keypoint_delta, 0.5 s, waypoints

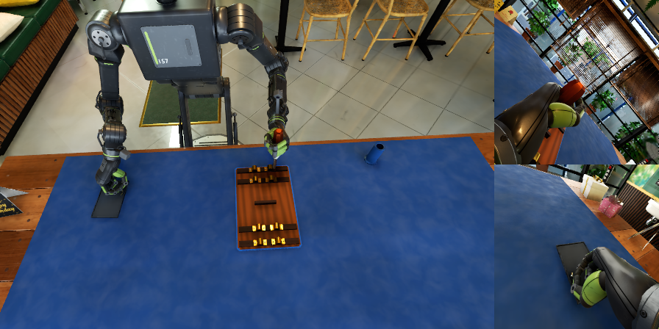R -485 808 406, 18 97 -18, -71 0 -70, 0, tips 18 43 106, 19 52 107, 7 45 62, -10 43 56, -22 42 51. L 37 639 452, -70 -6 -71, -71 12 69, 0, tips 35 -64 102, 20 -37 68, 5 -36 68, -9 -32 63, -22 -31 61. Base. Camera 824, -2 85 53, 100 2 0

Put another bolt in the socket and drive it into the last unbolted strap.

R500500500503500503496500497t504521483i505480485m500500500r500500500l500500500 L499497500500502500500502500t500498499i501490490m500490490r498489489l500490484 B500500500
